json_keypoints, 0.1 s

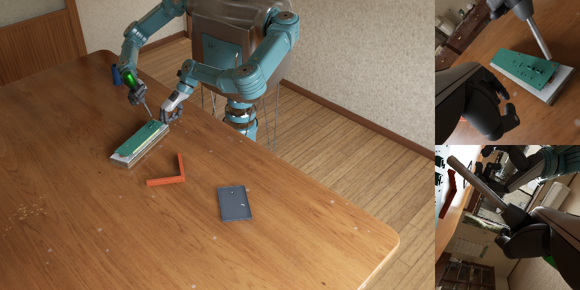R 539 -124 174, 92 36 -16, -29 90 33, 0, tips 35 64 103, 20 38 67, 6 38 67. L 440 -12 72, 1 0 -100, -98 17 -1, 2, tips 18 -35 106, 18 -60 108, 6 -43 74. Base. Camera 1345 928 1044, -60 -48 -64, -62 79 -1
{"right": {"points": [428.5, -166.4, 192.5, 542.0, -132.8, 170.2, 536.2, -114.8, 176.8], "thumb": [35.0, 63.9, 102.7], "index": [20.0, 37.9, 67.4], "middle": [5.5, 37.5, 66.6]}, "left": {"points": [439.3, -12.3, 192.2, 429.2, -10.4, 72.1, 450.7, -14.2, 72.2], "thumb": [17.8, -34.8, 106.0], "index": [18.0, -59.9, 108.3], "middle": [6.2, -43.3, 74.3]}, "base": [0.0, 0.0, 0.000]}

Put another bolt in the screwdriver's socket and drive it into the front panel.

{"right": {"points": [428.3, -166.4, 193.6, 541.7, -132.8, 170.7, 535.9, -114.8, 177.2], "thumb": [34.5, 65.2, 101.9], "index": [21.6, 46.9, 56.9], "middle": [5.8, 45.4, 58.4]}, "left": {"points": [439.2, -12.3, 192.3, 429.0, -10.4, 72.2, 450.7, -14.2, 72.3], "thumb": [17.9, -35.3, 106.1], "index": [17.9, -60.0, 108.3], "middle": [6.2, -43.3, 74.4]}, "base": [0.0, 3.3, -0.005]}
